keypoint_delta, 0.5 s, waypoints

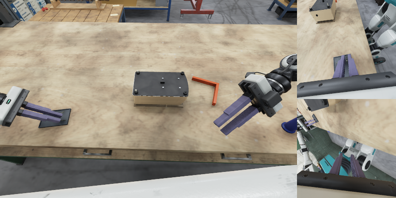R 231 389 171, -72 50 -47, 68 62 -39, 30. L -371 488 253, 70 72 5, 6 1 -100, 12. Base. Head -5 55. Camera 1280, 0 82 58, 100 0 0

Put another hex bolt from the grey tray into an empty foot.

L498508500499501501499501501 B500500500
